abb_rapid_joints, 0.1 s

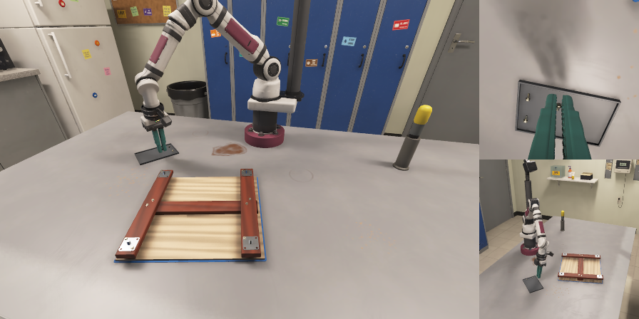R joints 47 44 99 -28 46 78, 258 -334 44, -13 -11 -98, 83 -56 -5, 6. Camera 867 158 434, -81 -26 -52, -29 96 -2
MoveAbsJ [46.6,43.6,98.7,-27.6,45.9,77.5], vmax, fine, tool0;
g_MoveTo 6.1;

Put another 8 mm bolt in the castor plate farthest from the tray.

MoveAbsJ [41.9,43.3,98.6,-31.2,49.9,68.8], vmax, fine, tool0;
g_MoveTo 0.1;
